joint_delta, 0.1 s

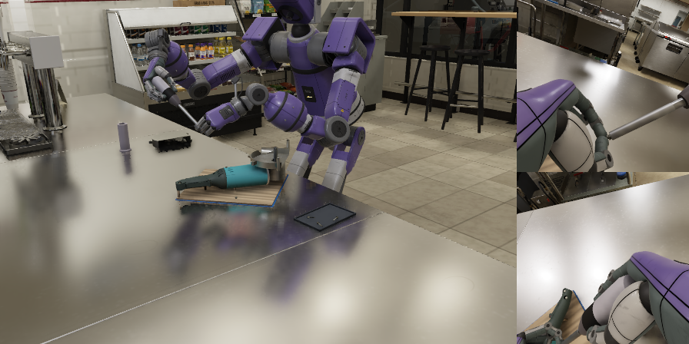R joints 82 35 -14 93 65 -99 70, 591 -193 280, -7 78 -63, 84 -29 -45, 29, tips 15 24 124, 23 67 126, 5 68 125, -10 43 55. L joints 62 11 -34 106 25 -66 72, 574 -74 168, 11 -77 -63, -99 -15 2, 0, tips 18 -40 106, 20 -51 108, 7 -45 63, -10 -43 56. Torso joints 384. Base. Camera 1621 1036 572, -72 -60 -34, -63 78 -2

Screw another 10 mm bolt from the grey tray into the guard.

R496497498505498502504485t503529490i498484495m500485495 L501499500500500500500500t501492497i503514487m500500500r500500500 B500500500
